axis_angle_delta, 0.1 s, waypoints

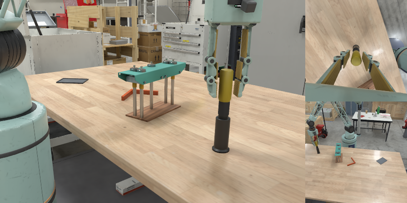R 198 -610 181, 0 0 -100, -43 90 0, 54. Base. Camera -567 -690 371, 90 33 -30, 35 -94 0

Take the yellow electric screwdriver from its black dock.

position: 0.0 0.0 -0.2; rotation: -0.56 -0.06 -0.83 0.6
base: 0.0 0.0 0.0
